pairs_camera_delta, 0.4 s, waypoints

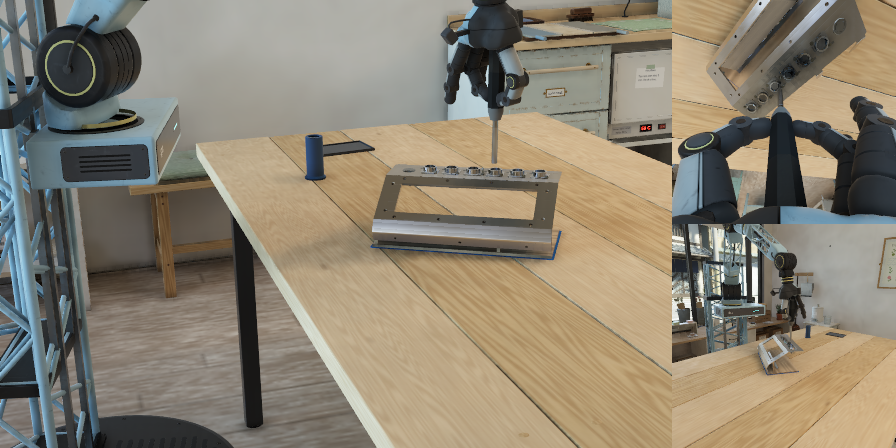R 282 -220 1766, 11 91 41, -47 -31 82, 21, tips 0 -26 158, 30 95 177, 0 19 160, -30 95 176. Camera 579, -3 -95 -31

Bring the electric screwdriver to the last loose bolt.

position x=-6 y=+0 z=-1 grip=-15 thumb thumb_x=+0 thumb_y=+12 thumb_z=-5 index index_x=+0 index_y=+0 index_z=+0 middle middle_x=+0 middle_y=-20 middle_z=-12 ring ring_x=+0 ring_y=+0 ring_z=+0
